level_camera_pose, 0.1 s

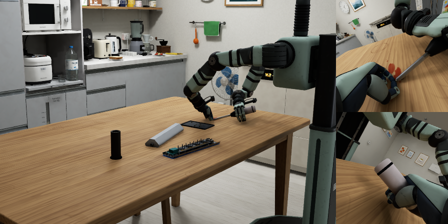R 405 545 2189, 17 81 -56, -36 -48 -80, 0, tips 12 41 100, 18 42 103, 4 30 97, -10 36 99. L 246 569 2254, 45 89 -9, -19 0 -98, 0, tips 15 -33 90, 16 -44 91, 6 -37 54, -9 -36 48. Base. Camera 1326, 0 23 97, 100 -1 0
R601636797517581444464452420000t500500500i500500500m500500500r500500500 L561642814545589491481500402000t500500500i500500500m500500500r500500500 B500500500

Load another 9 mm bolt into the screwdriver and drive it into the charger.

R600636798517581444464452420000t509522487i498478484m500498499r501499500 L562643813545589491481500402000t500497499i501504498r500501501
